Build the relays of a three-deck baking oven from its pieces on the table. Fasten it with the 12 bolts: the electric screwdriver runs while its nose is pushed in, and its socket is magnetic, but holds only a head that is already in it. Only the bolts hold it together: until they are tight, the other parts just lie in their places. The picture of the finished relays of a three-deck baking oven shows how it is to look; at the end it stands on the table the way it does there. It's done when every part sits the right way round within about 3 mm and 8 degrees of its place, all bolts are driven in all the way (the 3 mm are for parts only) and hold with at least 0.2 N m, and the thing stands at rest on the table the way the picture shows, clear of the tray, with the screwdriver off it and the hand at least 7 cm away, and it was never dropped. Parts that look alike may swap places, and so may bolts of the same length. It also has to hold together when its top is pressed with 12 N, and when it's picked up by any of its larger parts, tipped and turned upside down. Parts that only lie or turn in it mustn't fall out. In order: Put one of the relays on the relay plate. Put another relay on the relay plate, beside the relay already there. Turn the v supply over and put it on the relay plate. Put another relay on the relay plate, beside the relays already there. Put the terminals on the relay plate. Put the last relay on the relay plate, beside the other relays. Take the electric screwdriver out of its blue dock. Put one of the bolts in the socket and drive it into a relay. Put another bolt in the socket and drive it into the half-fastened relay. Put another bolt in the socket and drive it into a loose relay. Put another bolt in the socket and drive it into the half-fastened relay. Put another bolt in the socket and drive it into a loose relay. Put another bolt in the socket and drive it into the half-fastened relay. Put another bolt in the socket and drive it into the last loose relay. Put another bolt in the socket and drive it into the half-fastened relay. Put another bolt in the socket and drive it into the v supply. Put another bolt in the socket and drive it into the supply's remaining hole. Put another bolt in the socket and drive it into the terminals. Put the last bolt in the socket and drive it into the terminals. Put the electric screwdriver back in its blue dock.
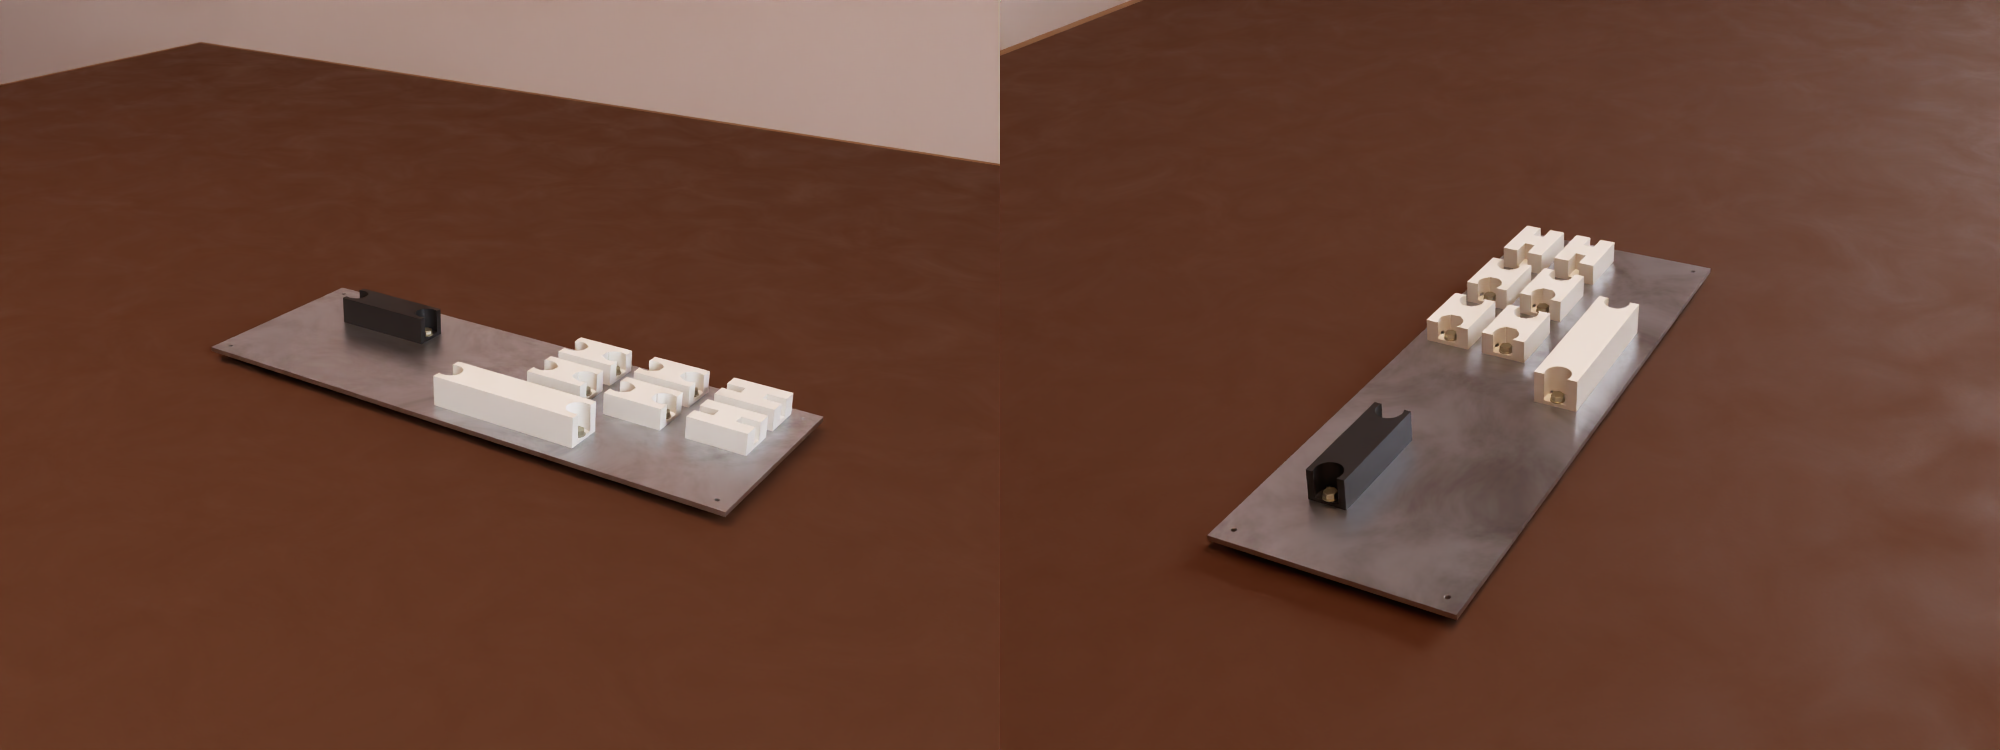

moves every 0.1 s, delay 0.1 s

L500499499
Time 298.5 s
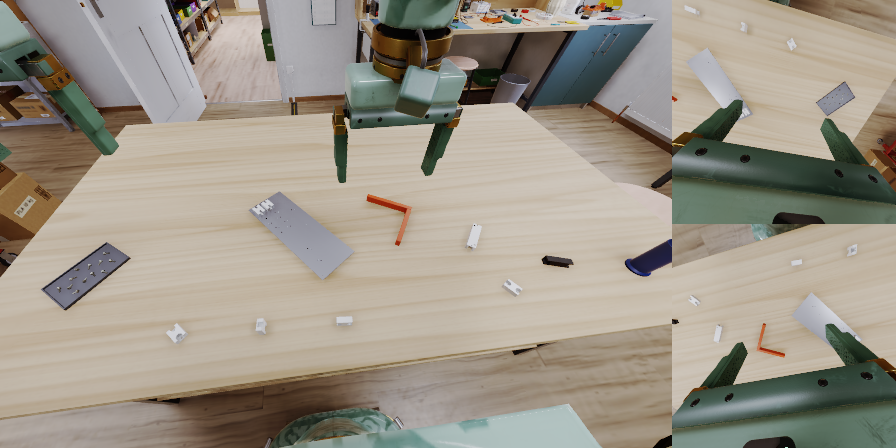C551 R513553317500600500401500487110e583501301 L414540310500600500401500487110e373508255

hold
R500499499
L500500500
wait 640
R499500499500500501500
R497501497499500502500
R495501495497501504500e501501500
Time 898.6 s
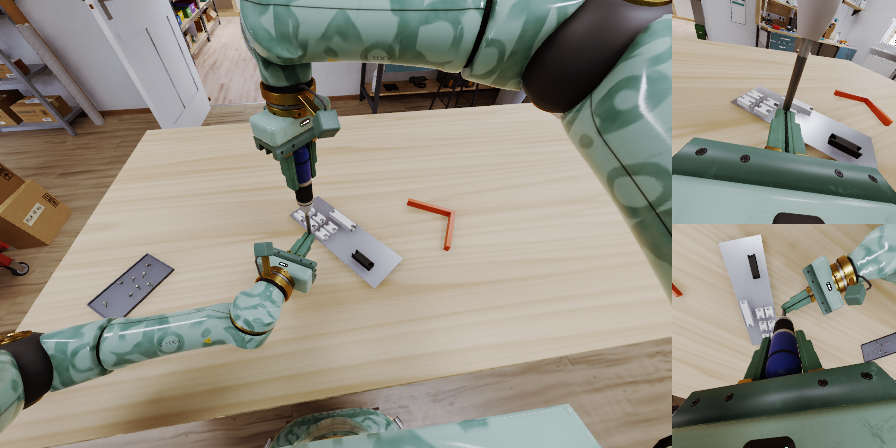C551 R481569332500600500431500428033e550515311 L481611332535521591594500465002e394587261

R500498499500513500500
R501498499500508500500
R501498499500504500500
R501498500
hold
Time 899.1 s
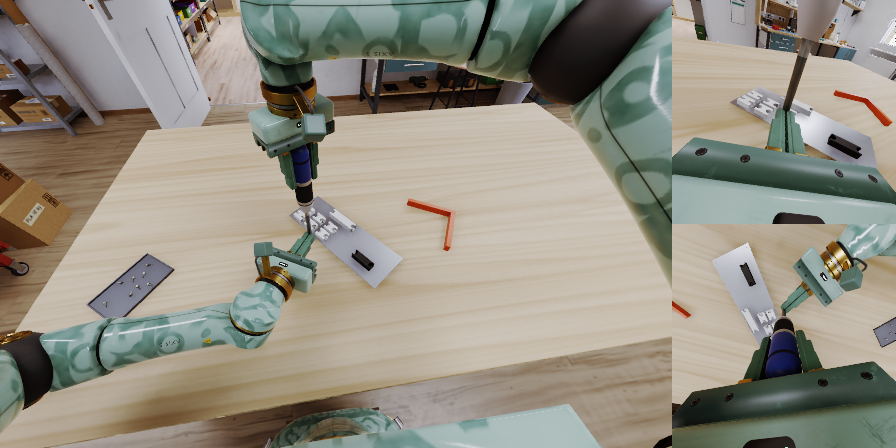C551 R481569332500600500421500438033e550513311 L481611332535521592594500465001e394587261

L500500499
hold
hold
hold
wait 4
L500500499500500500514
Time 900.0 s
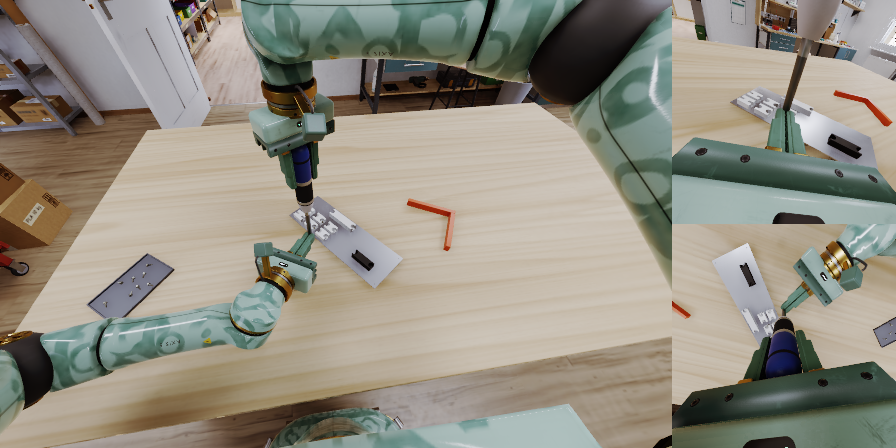C551 R481569332500600500421500438033e550513311 L481611332535520592594500465001e394587261

L500500499500500500512
hold
hold
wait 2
R500497499
R500495499
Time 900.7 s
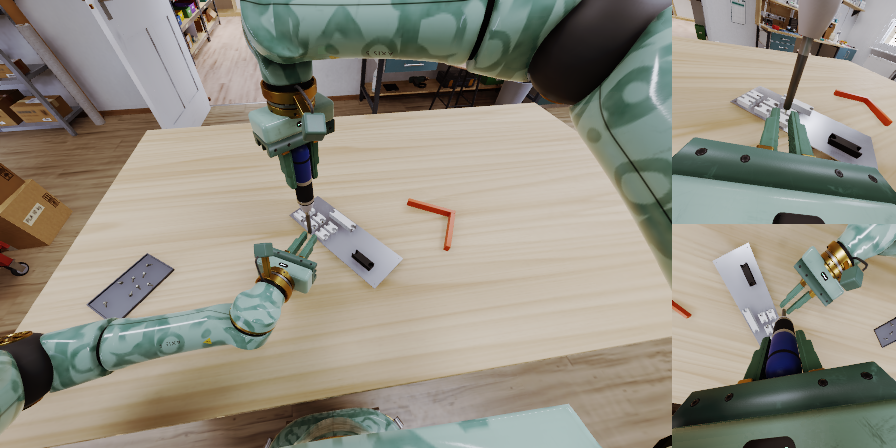C551 R481569332500600500421500438033e550513310 L481611332535521592594500465013e394587260

R500493500
R502492505
R504492508
R505493508
R504496506
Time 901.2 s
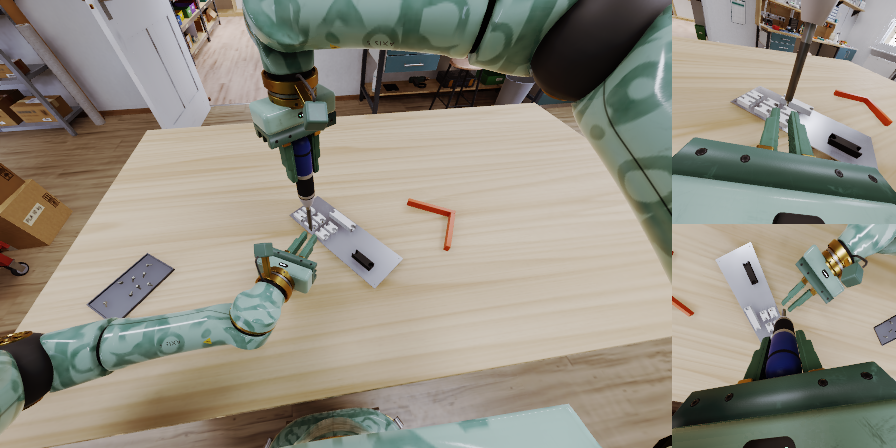C551 R482566335500600500421500438033e551512310 L481611332535521592594500465013e394587260

hold
hold
R500498499
hold
hold
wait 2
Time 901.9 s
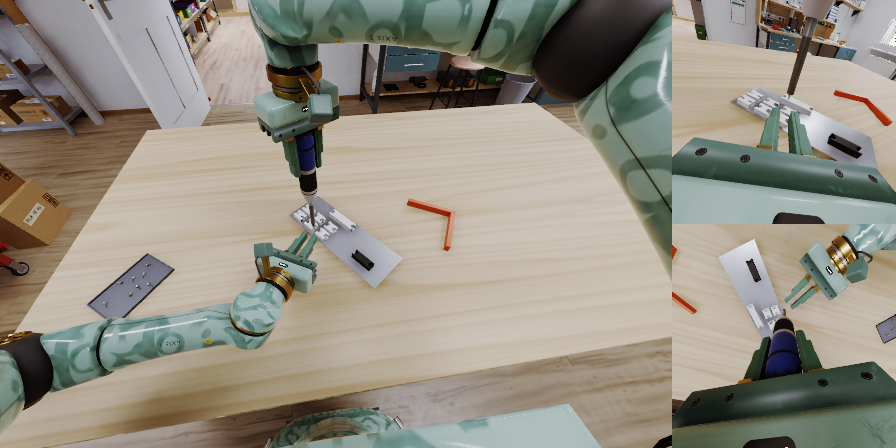C551 R483566336500600500421500438033e551512310 L481611332535521592594500465013e394587260

hold
hold
hold
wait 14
L500499499
L498498496
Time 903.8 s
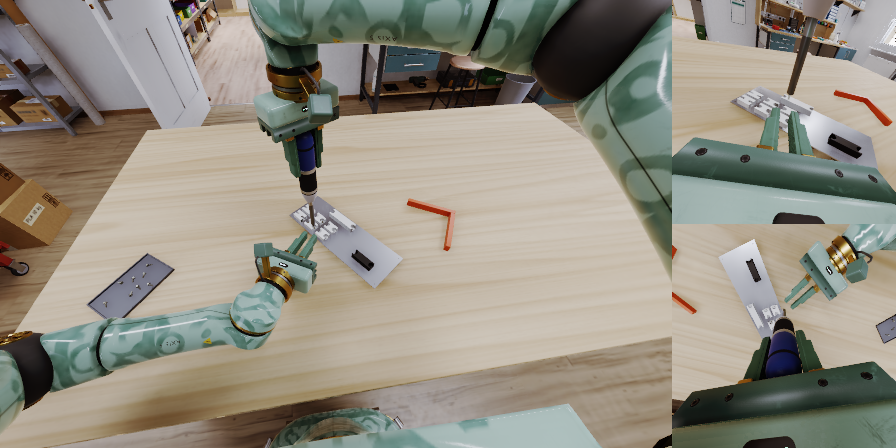C551 R483566336500600500421500438033e551512310 L481611332535521592594500465013e394587260

R500498500 L495497493500500500496
R500498502500499500500 L491497490498500501500
R500499504500497500500 L486498488496499502500
R500503510501493500500 L477499488492498503500
R499507518501489500500 L467501489488497504500
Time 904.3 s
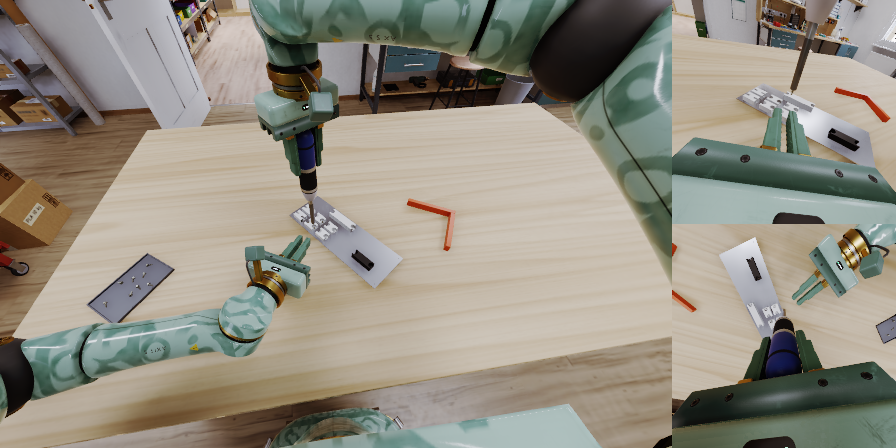C551 R483566338500600500423500436033e550514311 L476610328533525591594500466008e388584257

R499512525500484500500 L459503490485496505500
R498517529500481500500 L454506491482495506500
R499521530501481500500 L450507492480494507500
R499521528501483500500 L448507492478494507500
R500518522501487500500 L447506491477494506500
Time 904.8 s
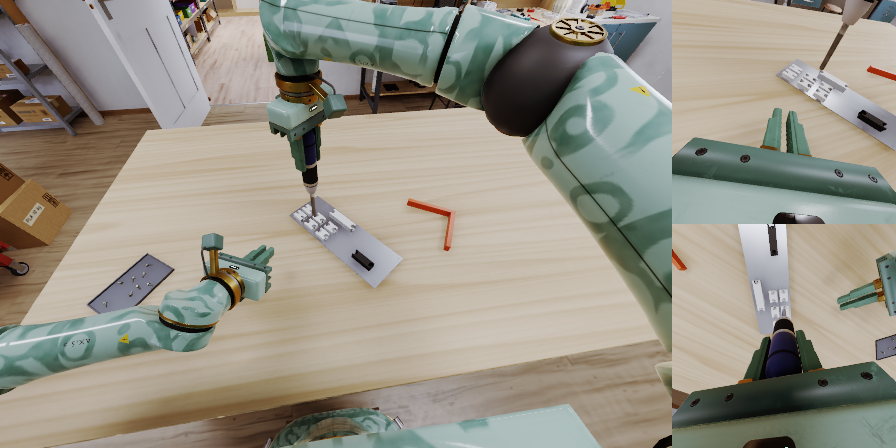C551 R482575352501600500446500416033e541525312 L452613322522555580596500474008e373569251

R500514516500492500500 L446505490477494506500
R501508509500496500500 L446504487477494506500
R501502504 L445504485477494505500
R500500501 L445503485477494504500
L444502486477494504500
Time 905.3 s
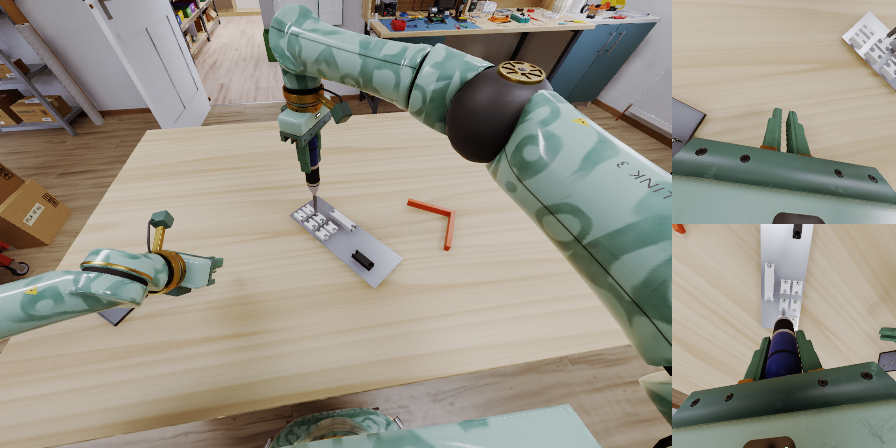C551 R482581358501600500456500410033e537530311 L424616316508585552599500484008e364552242

L446502489477494503500
L448504491477494503500
L450505491478495502500e499490503
L452506490481496502500
L455507490485496502500
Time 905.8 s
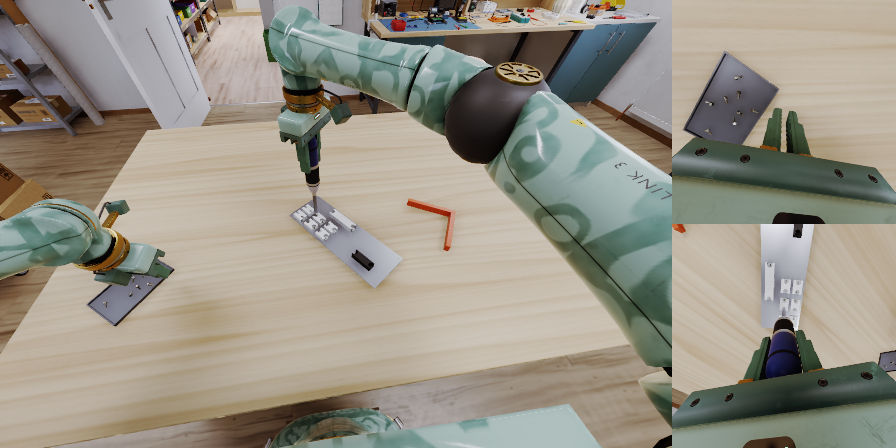C551 R482581358501600500456501410033e537530311 L399618310502598518600500493008e362546240

L461508492489497501500
L469507494493498501500
L477506496
R501498499 L486504497499500501500
L493501498
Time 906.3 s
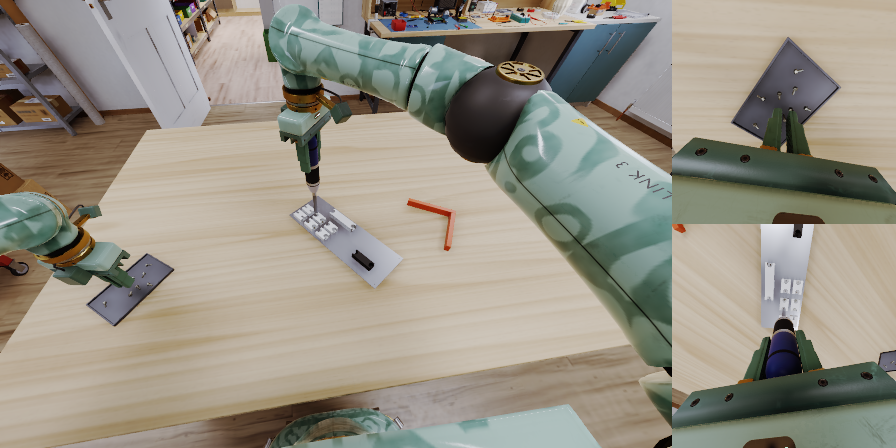C551 R482581358501600500456500410033e537529311 L380622306500600501600500497008e362545239

L498500499
L500500500500500500500
hold
hold
hold
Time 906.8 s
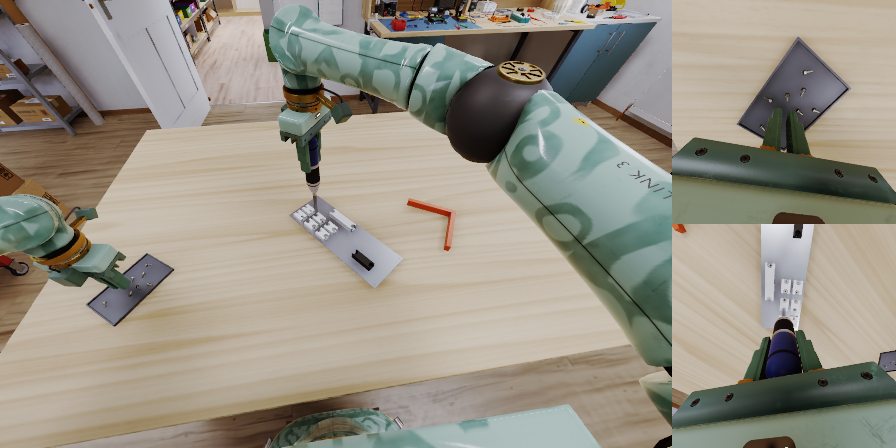C551 R482581358501600500456500410033e538529311 L378622306500600500600500497008e362546239

L500499499
hold
hold
hold
hold
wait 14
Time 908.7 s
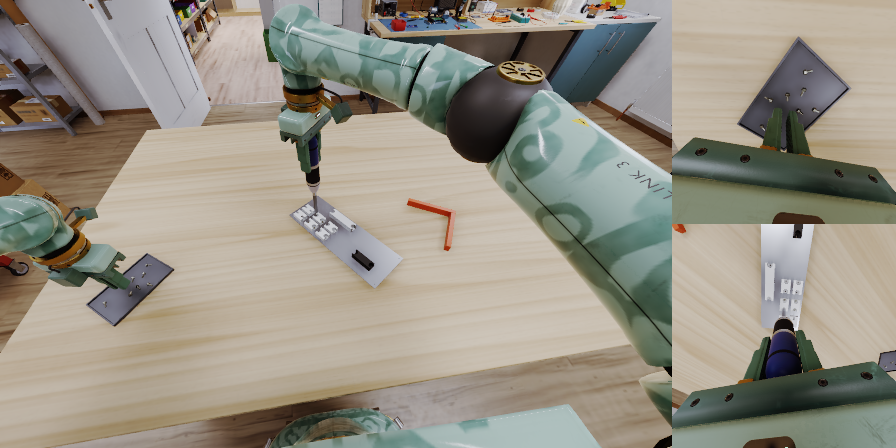C551 R482581358501600500456500410033e537529311 L378622306500600500600500497008e362546239

hold
hold
hold
hold
hold
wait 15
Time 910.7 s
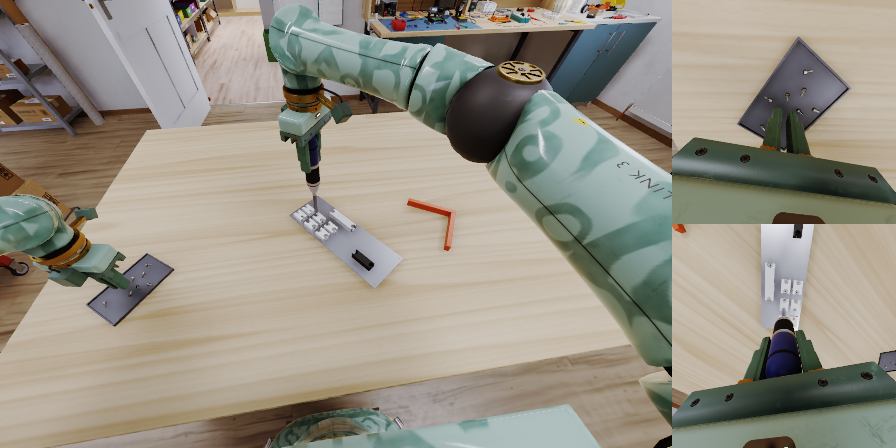C551 R482581358501600500456500410033e537529311 L378622306500600500600500497008e362546239

hold
hold
hold
hold
hold
hold
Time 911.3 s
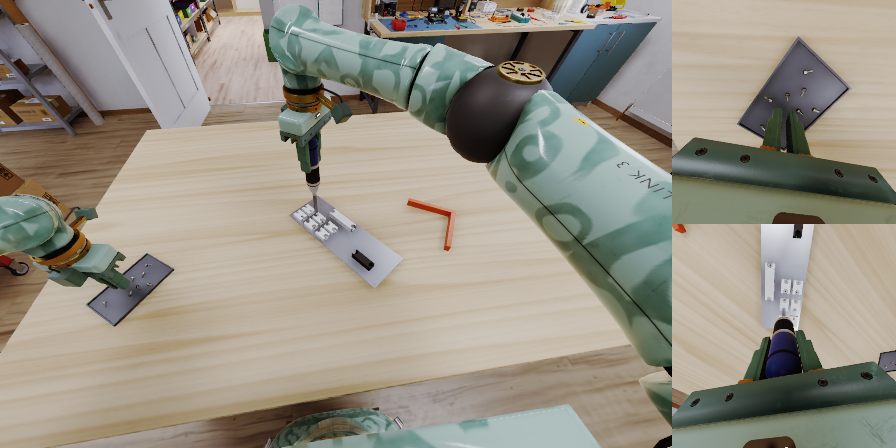C551 R482581358501600500456500410033e537529311 L378622306500600500600500497008e362546239

hold
hold
hold
hold
hold
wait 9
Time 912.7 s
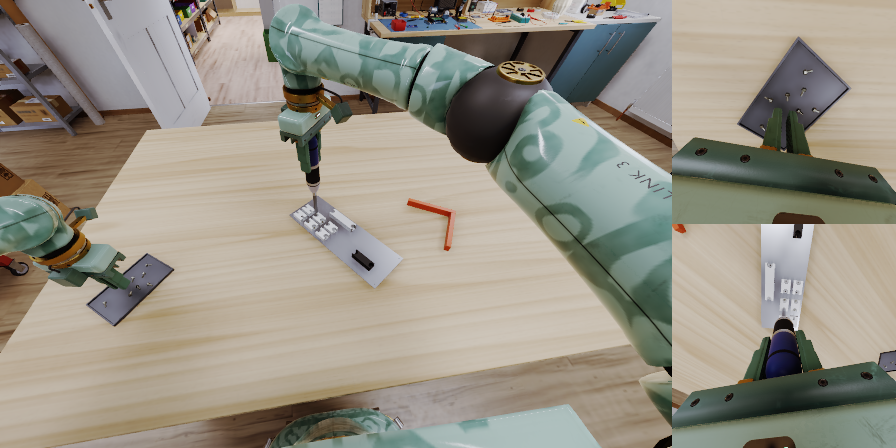C551 R482581358501600500456500410033e537529311 L378622306500600500600500497008e362546239

hold
hold
hold
hold
hold
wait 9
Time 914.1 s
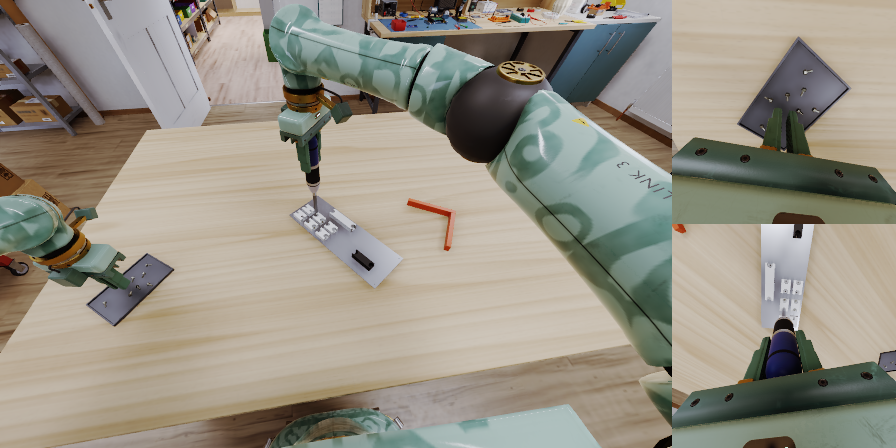C551 R482581358501600500456500410033e537529311 L378622306500600500600500497008e362546239

hold
hold
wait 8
R500499499 L500499500499499500500
R500501499 L501499500
R500502499 L501500502496496500500
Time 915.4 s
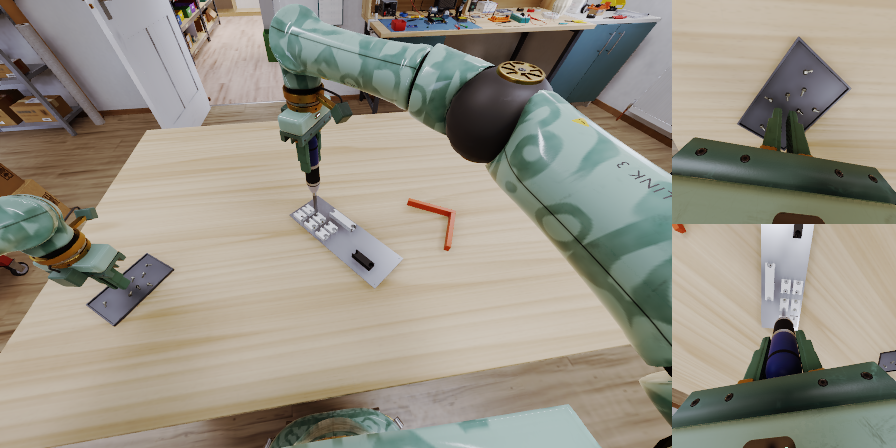C551 R482581358501600500456501410033e537529311 L378622306500600499600500498008e362546239

R500503500 L501501504492492500500
R500504500 L501501505489489500500
R500504500 L501502505488489499500
R501502500 L501504504490491499500
R500501499 L501506502494494500500
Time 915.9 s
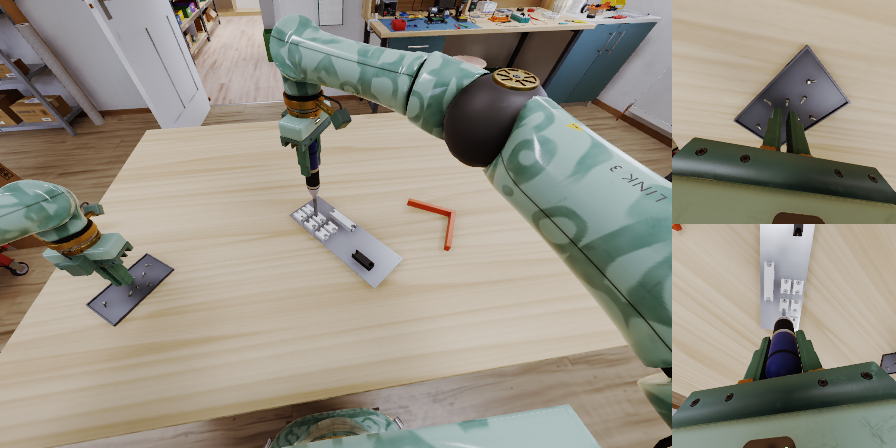C551 R482584358501600500456501410033e537531311 L379623308502599485599500512008e365547248

R500500499 L501506500
R500500499 L501505499
R500500499 L500504499
hold
hold
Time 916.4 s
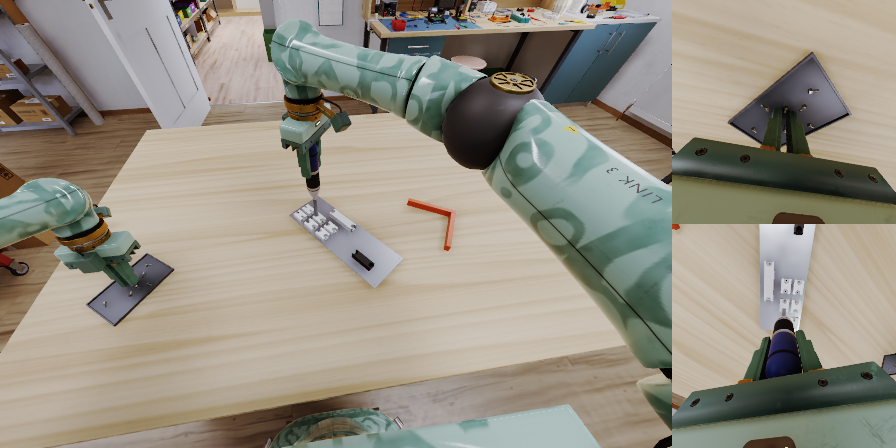C551 R482585359501600500456501410033e537532312 L379626309503598479598500517008e367549252

L501499499500500500492
R501499499
hold
hold
hold
hold
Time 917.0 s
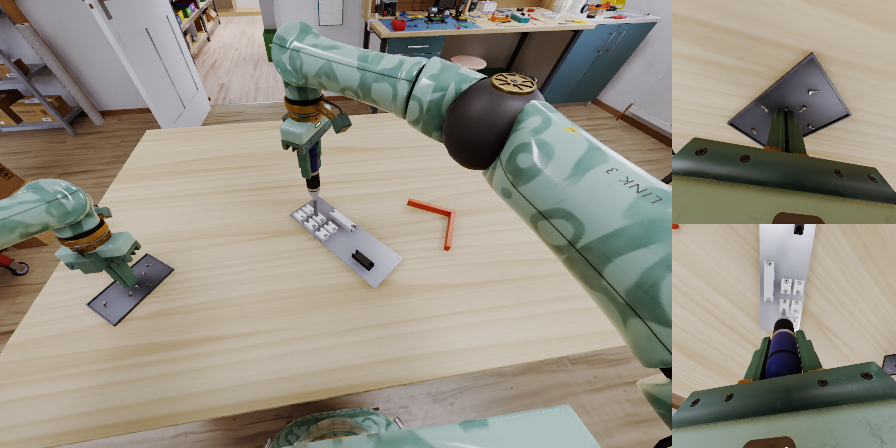C551 R482585359501600500456501410033e538532312 L379626309503598479598500517002e367549252

hold
R500499499
hold
R500499499
R500499499 L500498500
L501496500
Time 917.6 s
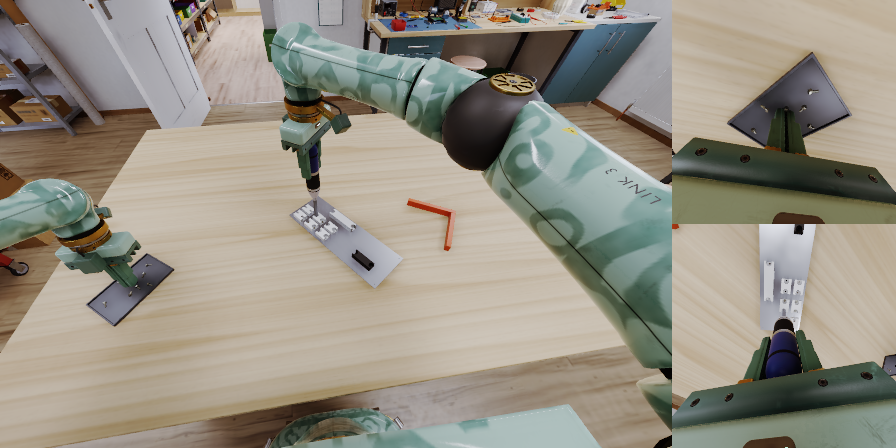C551 R482585359501600500456501410033e537532312 L379626309503598479598500517002e367549252

R500499499 L503494501501500500500
L509490503503501500500
L517486506505502500500
L527485509507504501500
L535486512509505501500e501494504
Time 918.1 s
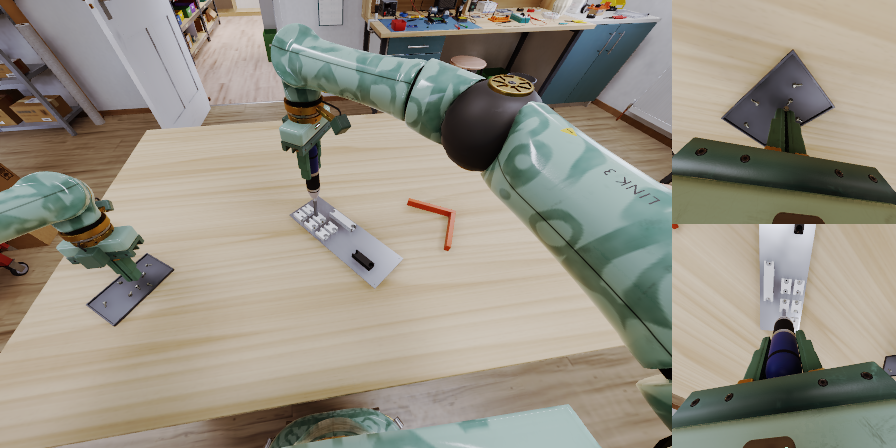C551 R482586359501600500456501410033e537532312 L386621312502599486599500514002e367547252

L541488515511506501500
L545491517513507501500
L548495518514508500500
L550498518514508500500
L551498518515508500500
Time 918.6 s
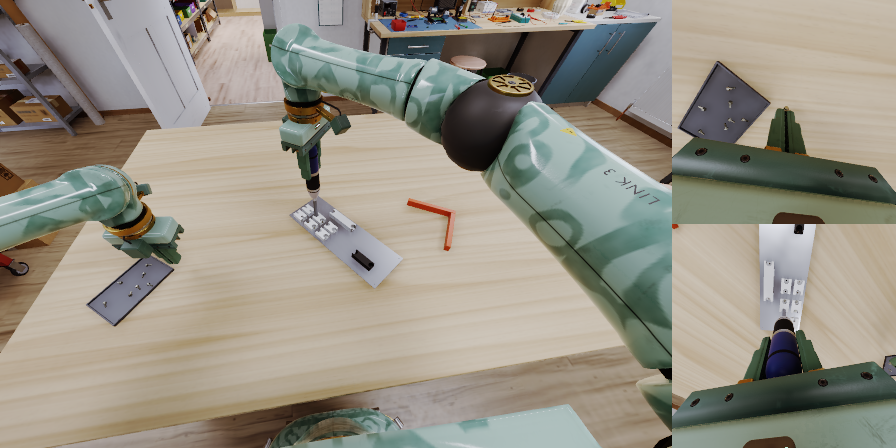C551 R482586359501600500456501410033e537532312 L410617321500600509600500501002e370548258

L550498518515508499500
L551498518515508498500
L551498517514508498500
L551498517515508498500e519510520
L551498518515508498500
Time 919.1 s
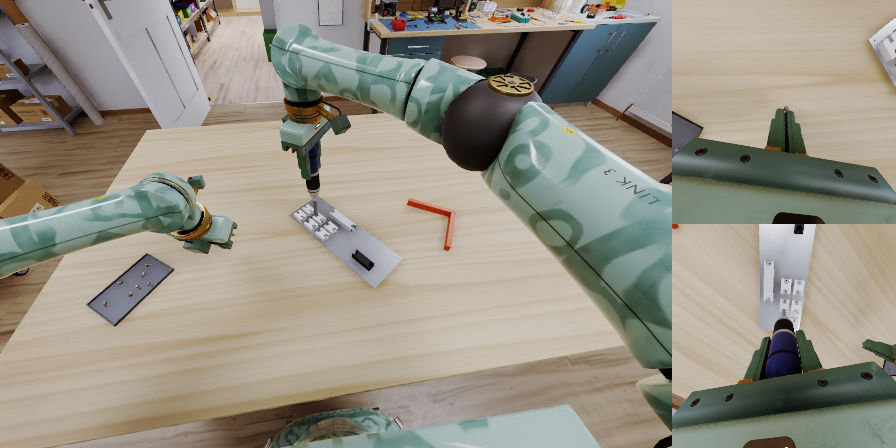C551 R482586359501600500456501410033e537532311 L434617330504595532599500488002e376553266

L551499519515508497500
L552500519515508496500
R500498499 L553499519515508496500
L553498518514507496500
L553498517513507496500
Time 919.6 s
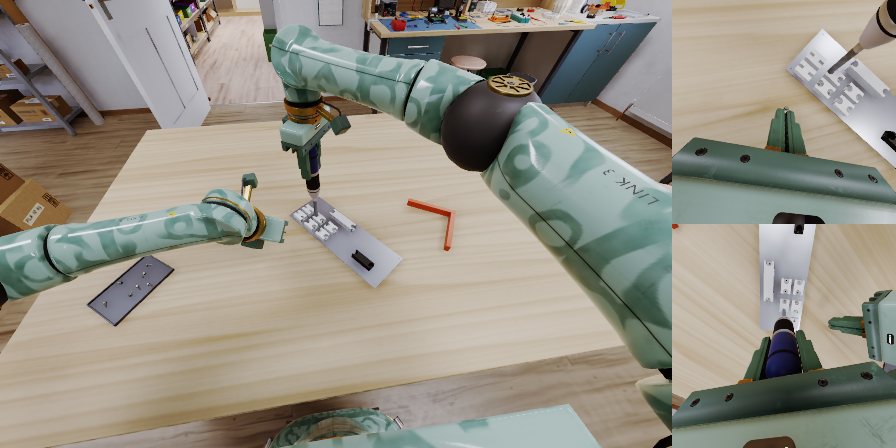C551 R482586359501600500456501410033e537532311 L462616341515583554596500474002e389561277

L552498517512506496500
L547500515509505497500
L541500512507503498500
L532501508504502499500
L523502505
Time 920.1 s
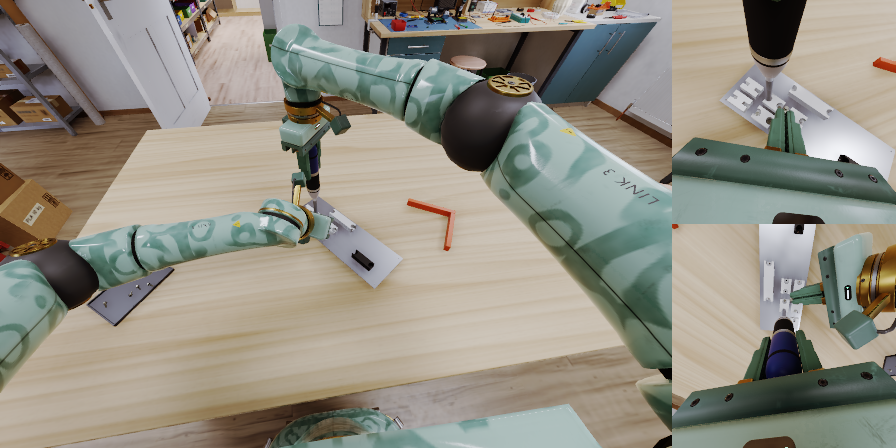C551 R482586359501600500456501410033e537532311 L487616349525572565594500465002e406568285

L513501502
L506500500501500500500
hold
hold
hold
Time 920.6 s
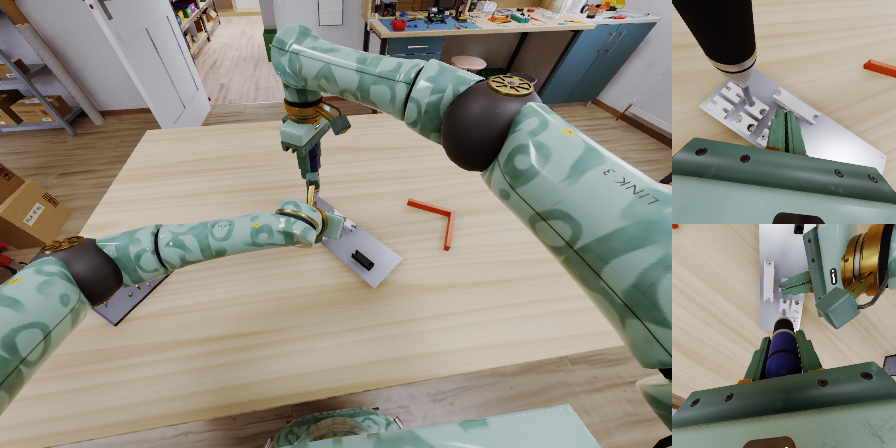C551 R482586359501600500456501410033e537532311 L493617350525571566593500465002e412570286

hold
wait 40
L501500499
hold
L501503499
L501506500
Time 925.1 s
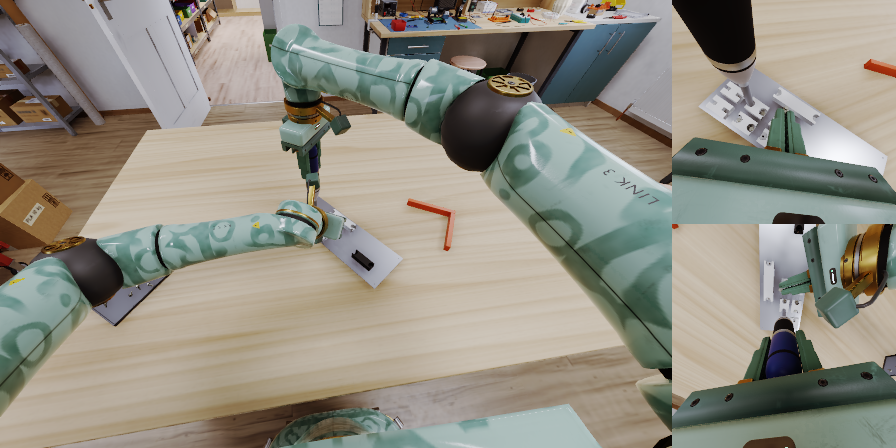C551 R482586359501600500456501410033e537532311 L493618350525571566594500465002e413570286

R500499499 L501508500
R500501499 L500507499
R500503499 L500506499
R500504498 L500504500
R500505499 L500503500
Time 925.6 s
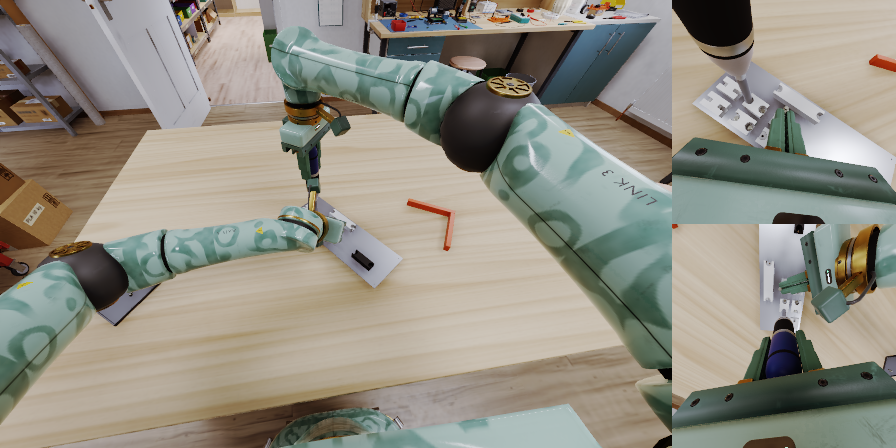C551 R482587359501600501456501410033e537533312 L493621351525571566594500465002e413572286

R501505500 L500503500
R500505499 L500503499
hold
hold
R501504500 L500504499
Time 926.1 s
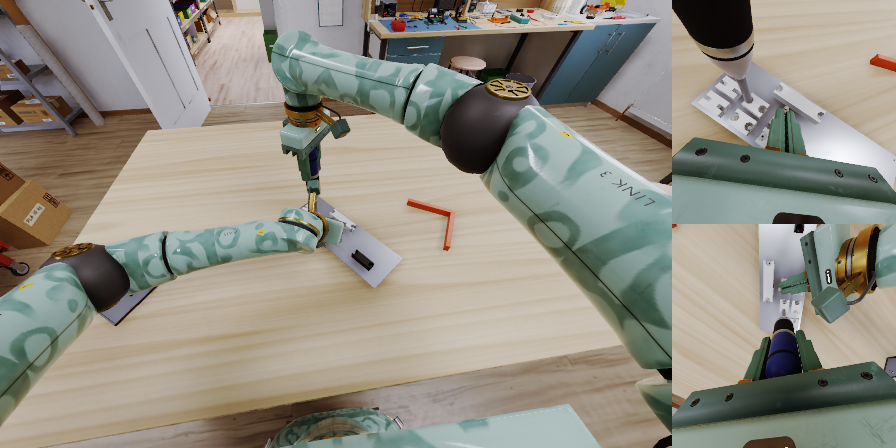C551 R482587359501600501456501410033e537533312 L493622351525570567594500465002e413572286

hold
hold
R501504500
R500505500
hold
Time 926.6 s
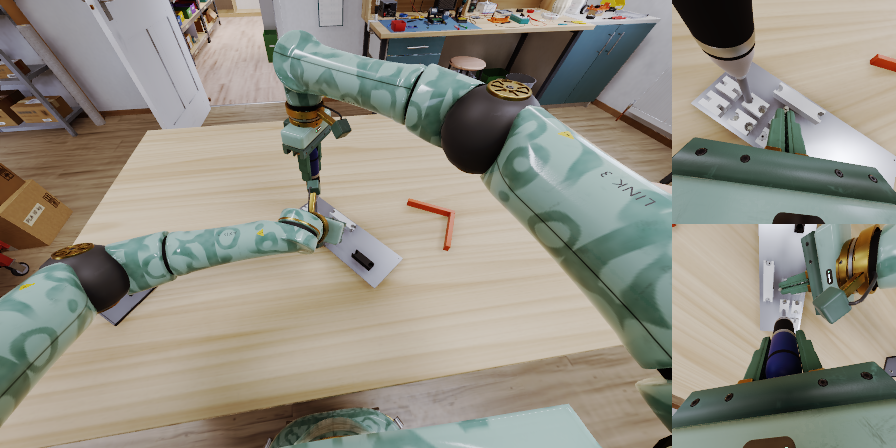C551 R482588359500600500456501410033e537534312 L493622351525570567594500465002e413572286

hold
hold
hold
R501505500
hold
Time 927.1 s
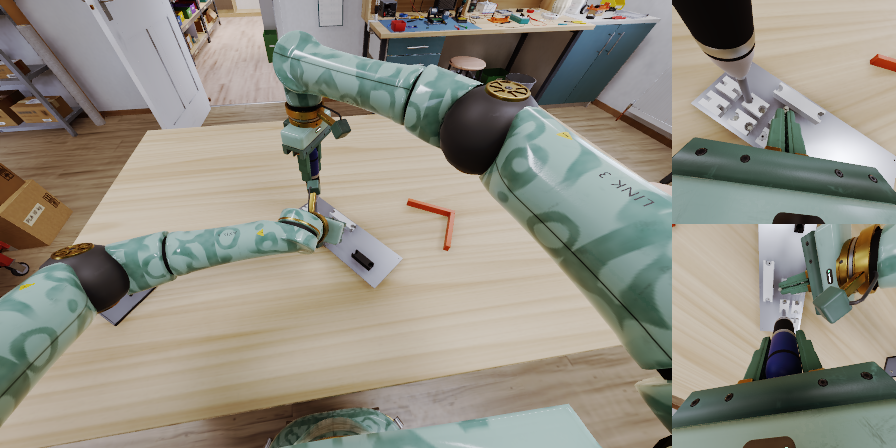C551 R482588359500600501456501410033e537534312 L493622351525570567594500465002e413572286

hold
R500505499
R500505499
hold
R500504500
